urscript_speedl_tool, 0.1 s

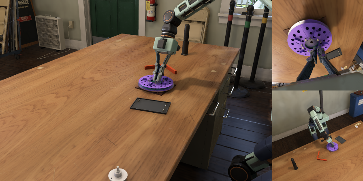R 102 453 1112, -24 88 -42, 82 -4 -57, 5. Base. Camera 509, 0 42 91, 100 -1 0

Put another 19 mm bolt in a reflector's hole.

speedl(in_tool([0.000, 0.000, 0.000, 0.00, 0.00, 0.00]), a=5)
rq_move(236)
set_base([0.000, 0.000, 0.00])
